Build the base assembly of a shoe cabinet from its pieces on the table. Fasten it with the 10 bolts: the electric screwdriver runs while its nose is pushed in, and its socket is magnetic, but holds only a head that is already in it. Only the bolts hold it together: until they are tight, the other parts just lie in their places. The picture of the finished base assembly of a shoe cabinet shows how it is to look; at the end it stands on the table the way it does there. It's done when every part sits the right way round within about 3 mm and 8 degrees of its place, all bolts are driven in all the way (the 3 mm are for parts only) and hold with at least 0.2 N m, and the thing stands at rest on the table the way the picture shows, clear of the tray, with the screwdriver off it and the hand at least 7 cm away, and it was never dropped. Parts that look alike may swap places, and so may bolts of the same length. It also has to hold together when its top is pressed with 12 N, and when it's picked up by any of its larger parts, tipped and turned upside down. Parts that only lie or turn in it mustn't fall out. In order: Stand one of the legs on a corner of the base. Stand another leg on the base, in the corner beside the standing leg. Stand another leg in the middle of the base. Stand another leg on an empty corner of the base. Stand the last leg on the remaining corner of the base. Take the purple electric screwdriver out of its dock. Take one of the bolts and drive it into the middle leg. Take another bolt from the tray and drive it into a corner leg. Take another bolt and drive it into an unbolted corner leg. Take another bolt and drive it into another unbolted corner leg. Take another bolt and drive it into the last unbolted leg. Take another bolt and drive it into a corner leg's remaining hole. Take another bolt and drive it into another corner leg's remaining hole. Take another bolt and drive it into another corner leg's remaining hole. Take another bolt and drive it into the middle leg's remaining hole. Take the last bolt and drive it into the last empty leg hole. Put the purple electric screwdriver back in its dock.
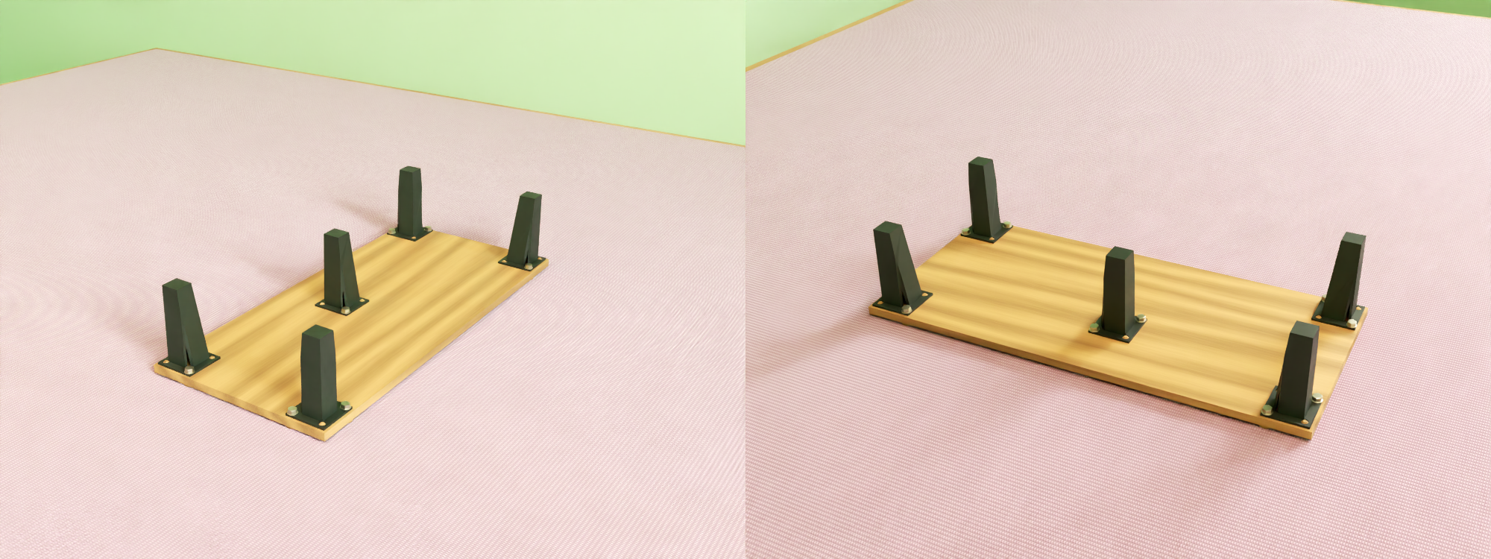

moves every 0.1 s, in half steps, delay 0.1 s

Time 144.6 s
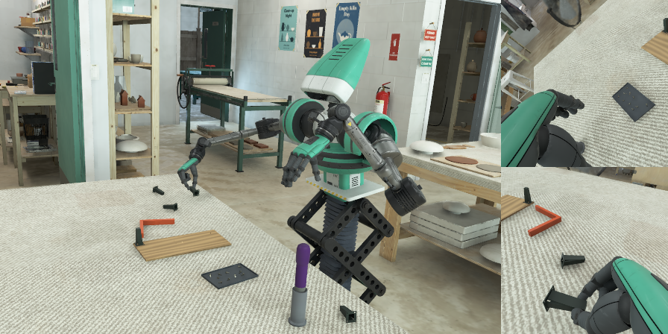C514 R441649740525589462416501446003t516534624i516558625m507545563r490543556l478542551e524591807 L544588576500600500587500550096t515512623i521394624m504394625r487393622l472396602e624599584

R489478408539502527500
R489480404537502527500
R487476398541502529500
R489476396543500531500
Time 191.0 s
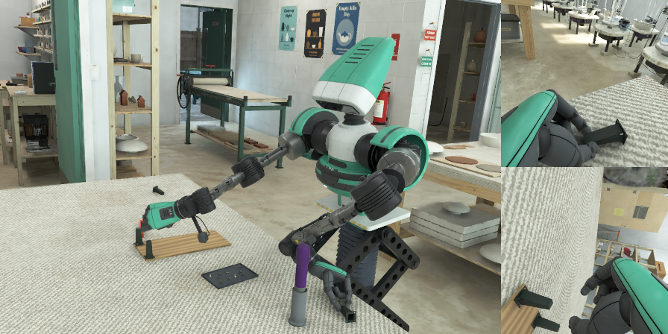C514 R432636586458558570415501448019t515523625i515571626m506543574r490540566l479539560e504602644 L574664532519571432404500473002t516467624i516443626m506456569r490460561l479460555e582578515

Lm500500497l500500498
Lm500500497r500499498l500499498
Lm500500497r500499498l500499498
hold
Lm500499498r500499499l500499499
hold
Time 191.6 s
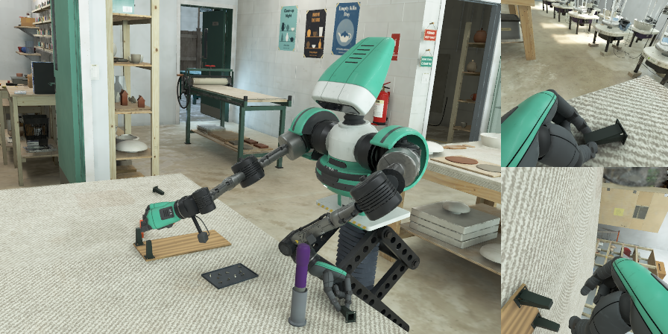C514 R432636586458558570415501448019t515523625i515571626m506543574r490540566l479539560e504602644 L574664532519571432404500473003t516467624i516443626m507455563r490459556l478458551e582578515

Lr499499499
Lr499499499
Lr500498499
hold
L500496500
L500486498
L500472498
L500458500
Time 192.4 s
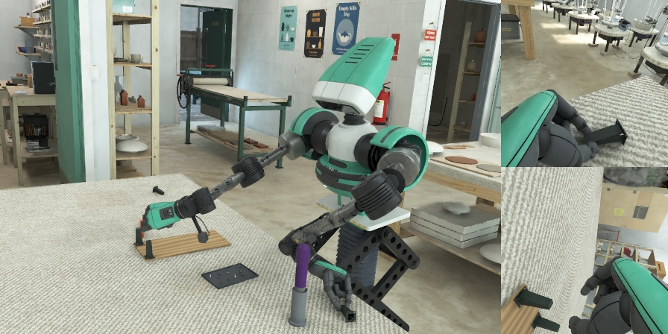C514 R432636586458558570415501448019t515523625i515571626m506543574r490540566l479539560e504602644 L574662531519571432404500474003t516467624i516443626m507455563r490457556l478458551e583577514

L500454500
L502460502
L502474502
L500488500
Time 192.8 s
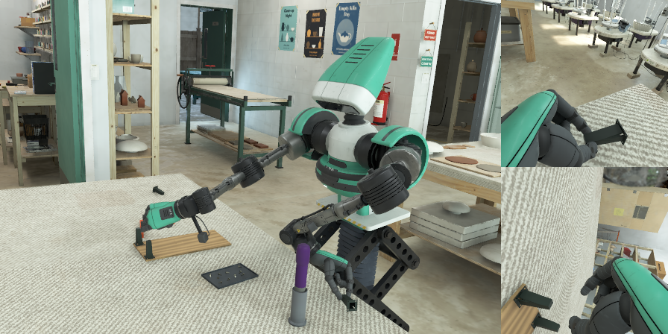C514 R432636586458558570415501448019t515523625i515571626m506543574r490540566l479539560e504602644 L574654532519571432404500474003t516467624i516443626m507455563r490457556l478458551e585573513

L500496500
hold
hold
hold
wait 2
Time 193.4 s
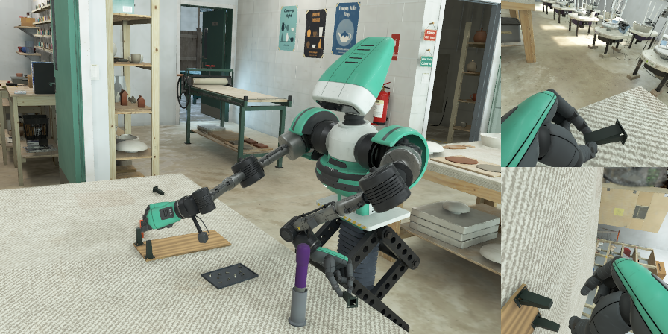C514 R432636586458558570415501448019t515523625i515571626m506543574r490540566l479539560e504602644 L574653532519570432404500473003t516467624i516443626m507455563r490457556l478458551e586573513

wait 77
Li502513495
hold
hold
Li502512496
Lt501488497
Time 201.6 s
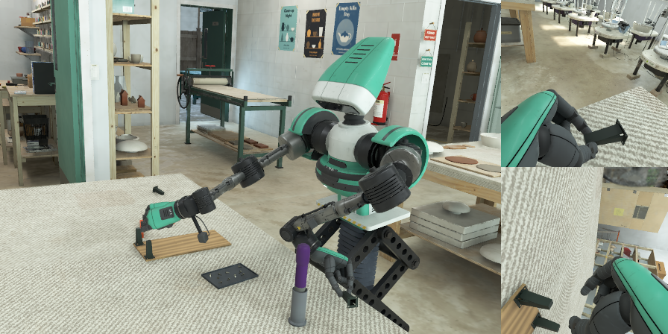C514 R432636586458558570415501448019t515523625i515571626m506543574r490540566l479539560e504602644 L574653532519570432404500473003t516467624i516444626m507455563r490457556l478458551e586573513

hold
hold
hold
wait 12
R504496508498500498500 L500488500500496500500
